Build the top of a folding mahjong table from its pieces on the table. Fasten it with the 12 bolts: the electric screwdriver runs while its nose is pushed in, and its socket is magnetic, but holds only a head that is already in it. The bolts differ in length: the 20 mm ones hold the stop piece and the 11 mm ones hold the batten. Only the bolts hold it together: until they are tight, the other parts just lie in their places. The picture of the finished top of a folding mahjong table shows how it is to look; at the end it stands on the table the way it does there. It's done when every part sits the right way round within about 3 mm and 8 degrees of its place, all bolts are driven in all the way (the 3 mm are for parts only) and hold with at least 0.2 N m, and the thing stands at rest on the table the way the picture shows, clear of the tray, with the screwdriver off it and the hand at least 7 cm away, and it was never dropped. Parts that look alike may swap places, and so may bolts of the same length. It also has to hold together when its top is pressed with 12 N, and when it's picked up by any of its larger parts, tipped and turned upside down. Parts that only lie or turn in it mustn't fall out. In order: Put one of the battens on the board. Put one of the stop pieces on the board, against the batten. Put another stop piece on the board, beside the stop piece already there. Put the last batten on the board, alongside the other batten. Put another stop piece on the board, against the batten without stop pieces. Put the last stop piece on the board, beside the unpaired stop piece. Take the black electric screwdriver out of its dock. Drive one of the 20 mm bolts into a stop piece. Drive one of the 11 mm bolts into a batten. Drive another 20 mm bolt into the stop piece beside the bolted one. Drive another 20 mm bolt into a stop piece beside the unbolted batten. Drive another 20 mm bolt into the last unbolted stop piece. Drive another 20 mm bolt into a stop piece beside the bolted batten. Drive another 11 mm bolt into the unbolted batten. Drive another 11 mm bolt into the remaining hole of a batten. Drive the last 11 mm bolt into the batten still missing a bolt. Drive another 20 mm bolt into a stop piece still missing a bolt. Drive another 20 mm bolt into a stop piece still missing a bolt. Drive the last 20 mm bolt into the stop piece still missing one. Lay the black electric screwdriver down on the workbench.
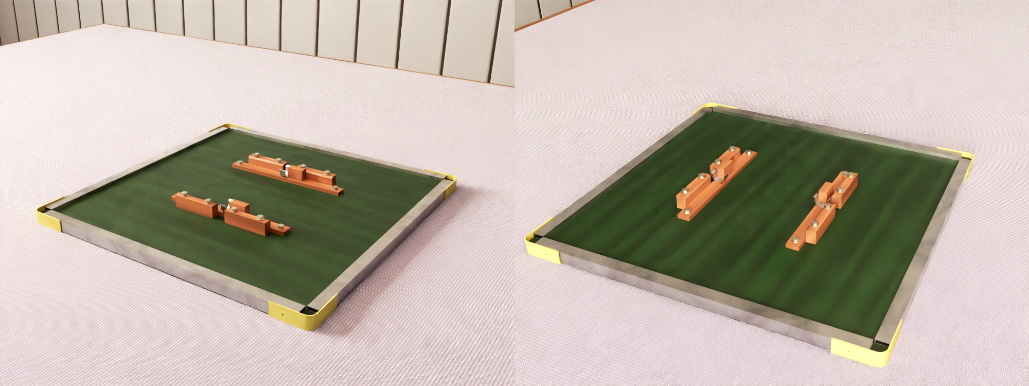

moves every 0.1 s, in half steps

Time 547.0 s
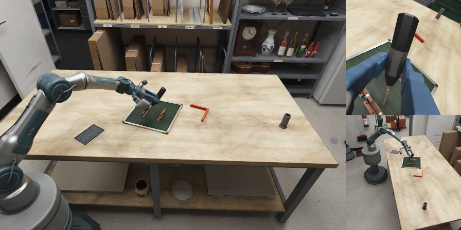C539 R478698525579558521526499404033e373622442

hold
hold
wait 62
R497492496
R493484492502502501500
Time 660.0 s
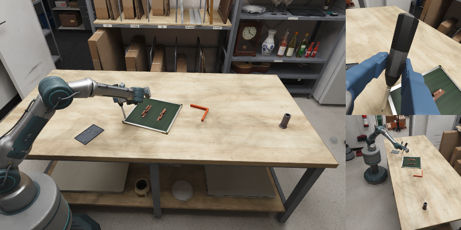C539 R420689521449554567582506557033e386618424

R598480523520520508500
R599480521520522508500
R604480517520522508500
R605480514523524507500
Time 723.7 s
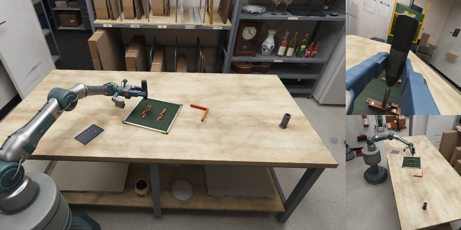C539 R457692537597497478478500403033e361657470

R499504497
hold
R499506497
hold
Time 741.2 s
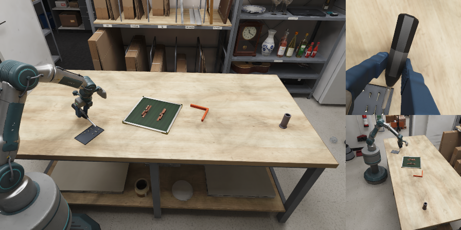C539 R359717517466592517559507581033e349603434

hold
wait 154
R497494496500498500500
R494490490500492500500
R487486482500482500500
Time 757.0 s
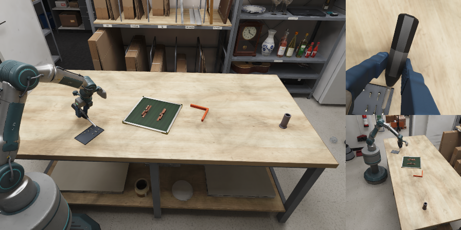C539 R358717517465592516557507582033e349603434

R480488469500468500500
R474492458500456500500
R473496448500448500500
R475494440499442502500
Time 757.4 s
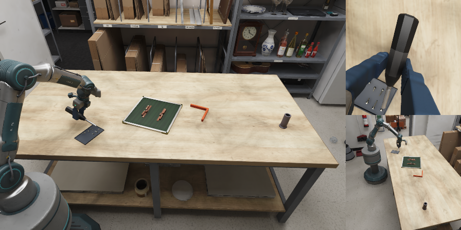C539 R354716509462592506530506595033e348602432

R483492433499440502500
R491492430499440502500
R499492428499440502500
R506494427498440499500
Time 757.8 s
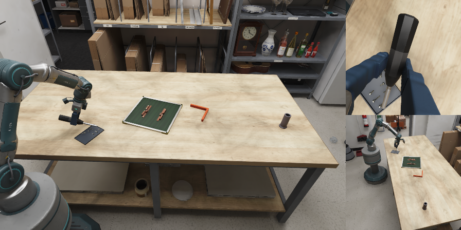C539 R352715495462592489486506599033e346600430

R517494428498440499500
R523494429498440499500
R531494431497440501500
R538494434498440499500
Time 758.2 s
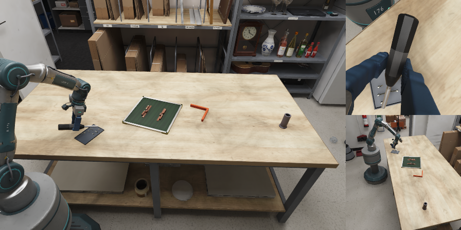C539 R357715480470592474445506583033e345598427

R545494438498440499500
R551496441498440499500
R556494448498442499500
R561494455498440499500
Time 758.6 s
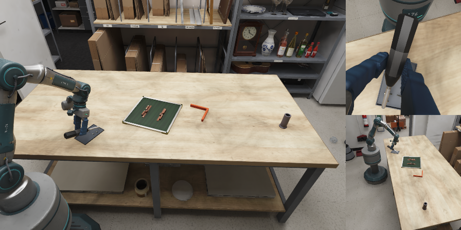C539 R366715469482592465418506557033e346596423

R566494459499440497500
R569496466499440497500
R573496472501440498500
R574498479501440498500
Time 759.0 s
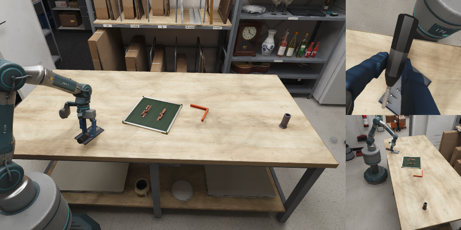C539 R380714461498592460401505516033e346595420

R574496486499440497500
R573496493499440497500
R570496500499440497500
R569494506501440498500
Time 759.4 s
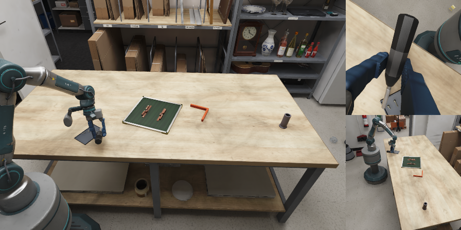C539 R397715459517592464406504467033e348595419

R568492517501440498500
R567492523502440496500
R561496531502442496500
R552498534501444498500
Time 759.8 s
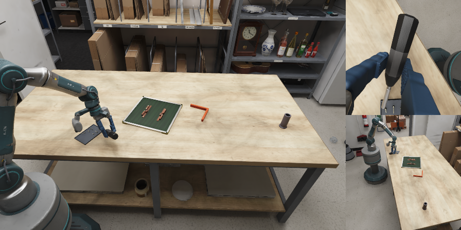C539 R411714464530592475428505430033e350595418

R544498534501450498500
R534498531502460496500
R522498527502468496500
R512502520501478498500
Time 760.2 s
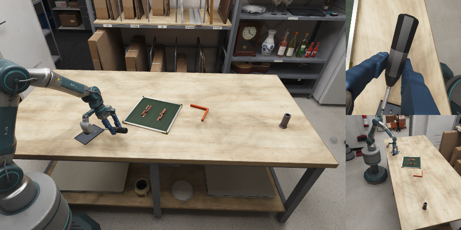C539 R418715470537592485453505412033e352596419

R502506510
R495508504
R495504502503500499500
hold
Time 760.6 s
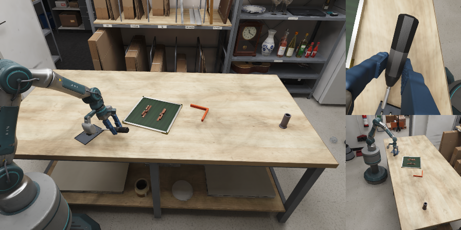C539 R418718472537592487457505410033e353597420

R499494497
hold
hold
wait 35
R493498501
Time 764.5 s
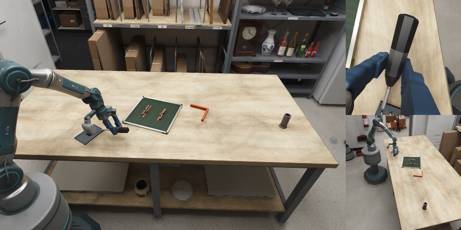C539 R418717472537592488457505410033e353597420

R489500503
R487500504
R487500504
R487502504
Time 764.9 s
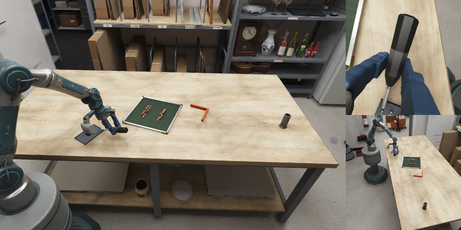C539 R416718473537592488457505410033e352597420

R487502504
R487502504
R487500504
R490500502
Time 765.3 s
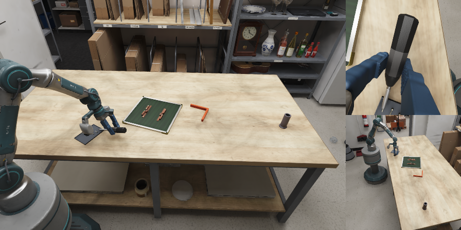C539 R414720474537592488457505410033e352597422

hold
hold
hold
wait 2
R493496501
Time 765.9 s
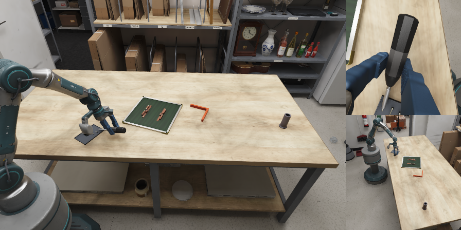C539 R414720474537592488457505410033e351597422

R486498502499502497500
R481498502
R481498502499504497500
R481498502
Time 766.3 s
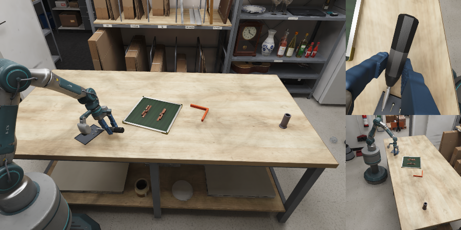C539 R410720475537592488456506411033e350597422

R481498502498502499500
R481496502498502499500
R483496503499504497500
R482496504
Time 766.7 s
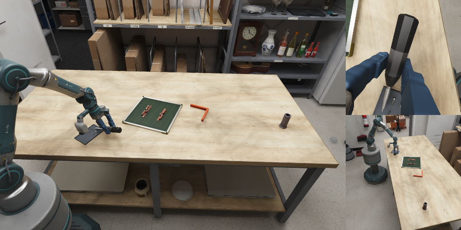C539 R407720476536592487454506412033e349597422

R480496503499502497500
R480496503499502497500
R483496503499504497500
R483496503
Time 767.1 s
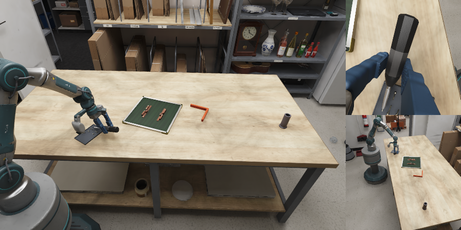C539 R403720477536592486452506413033e347597423

R483496503498502499500
R483498503498502499500
R484498505499504497500
R487498504
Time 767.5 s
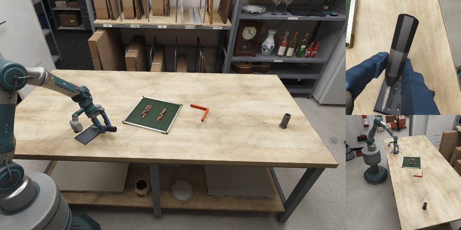C539 R400720478536592485450506414033e346597424

R489498503
R491496500489504503500
R493494496477510511500
R492494498472512515500
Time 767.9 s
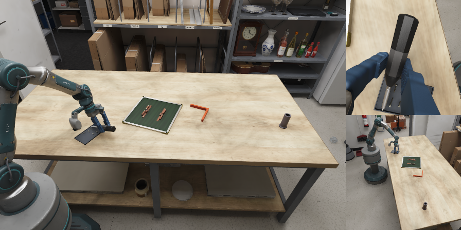C539 R398720478531592477447497416033e347599427

R495494497472514515500
R495494497479510510500
hold
hold
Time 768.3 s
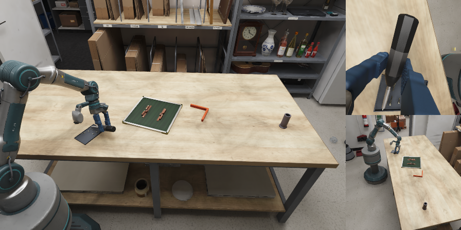C539 R398719478521591463442481421033e351603433

hold
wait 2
R496494500
R496490500
R496488500
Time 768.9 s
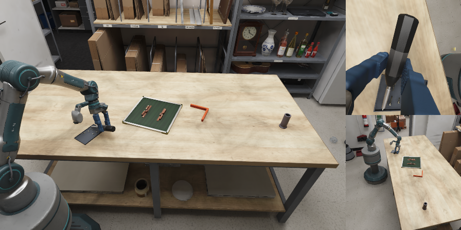C539 R398719478522590463442481421033e350603433

R496490500
R498490499
R501490498
R509486496
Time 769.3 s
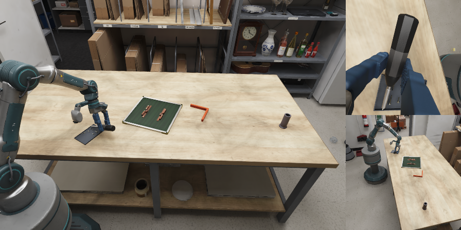C539 R398718478522590462442481421033e350603433

R516482495
R524478497
R532478499
R527484500
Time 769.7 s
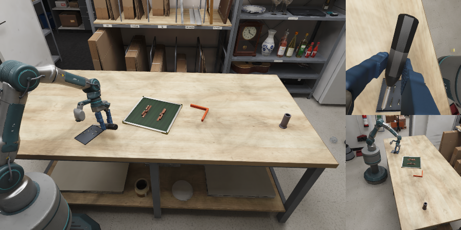C539 R403714477522590463442481421033e352603431

R513490500
hold
hold
hold
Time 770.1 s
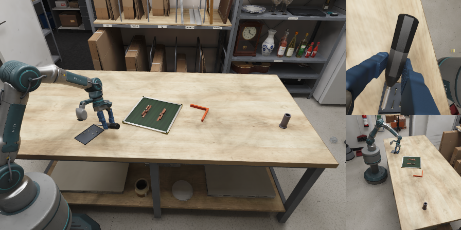C539 R405714478522590463442481421033e353603431

hold
hold
hold
hold
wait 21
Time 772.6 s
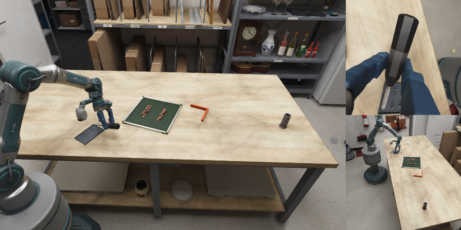C539 R405714478522590463442481421033e353603431

hold
hold
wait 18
R500488500
R504474502499500497500
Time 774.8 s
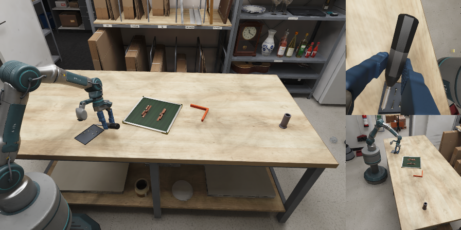C539 R405713478522590463442481421033e353603431

R512456511493498487500
R523444525484494474500
R535438541477492461500
R546434555473490452500
